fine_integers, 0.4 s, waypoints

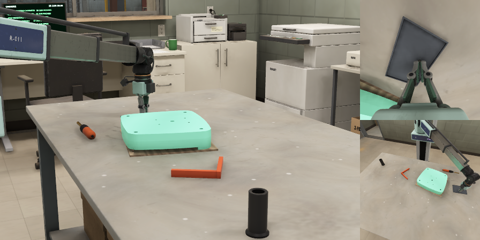R 744 621 19, 1 0 -100, 83 55 1, 2. Base. Camera 43 -1250 473, 40 88 -23, 91 -42 -1
74419,62093,1901,14803,27650,59,185,0,0,0

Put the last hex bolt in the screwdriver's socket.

72279,62817,4019,11429,28456,477,0,0,1,0
